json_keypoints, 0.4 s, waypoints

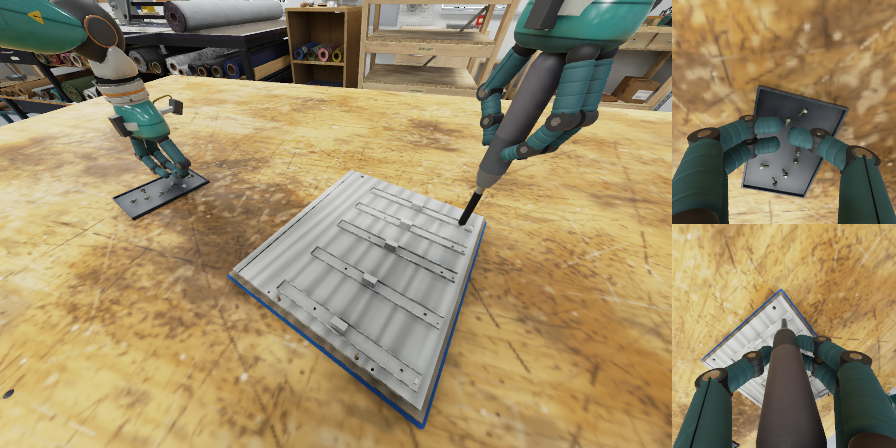R 490 -107 158, -2 1 -100, -83 -56 1, 21, tips 0 -19 143, 12 20 146, -12 19 146. L 492 456 13, 0 0 -100, -18 -98 0, 6, tips 0 12 129, 12 -11 130, -12 -11 131. Base. Head 15 45. Camera 187 21 278, 68 18 -71, 26 -97 0
{"right": {"points": [493.2, -108.4, 277.9, 507.2, -95.7, 157.6, 473.4, -118.7, 158.2], "thumb": [0.0, -18.6, 143.4], "index": [11.5, 19.8, 145.5], "middle": [-11.5, 18.9, 145.6]}, "left": {"points": [491.6, 456.3, 132.9, 489.3, 443.5, 12.9, 494.0, 469.0, 12.9], "thumb": [0.0, 12.2, 129.4], "index": [11.5, -10.5, 130.1], "middle": [-11.5, -11.2, 130.6]}, "base": [0.0, 0.0, 0.000], "head": [0.263, 0.786]}

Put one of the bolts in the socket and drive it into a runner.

{"right": {"points": [494.2, -110.2, 279.3, 502.2, -101.6, 159.2, 480.6, -116.3, 159.5], "thumb": [0.0, 4.2, 132.5], "index": [11.5, -1.0, 137.4], "middle": [-11.5, 1.4, 138.8]}, "left": {"points": [491.5, 456.3, 133.0, 489.2, 443.5, 13.0, 493.9, 469.1, 13.0], "thumb": [0.0, 11.7, 129.4], "index": [11.5, -9.9, 130.1], "middle": [-11.5, -11.3, 130.5]}, "base": [0.0, 0.1, 0.000], "head": [0.261, 0.785]}
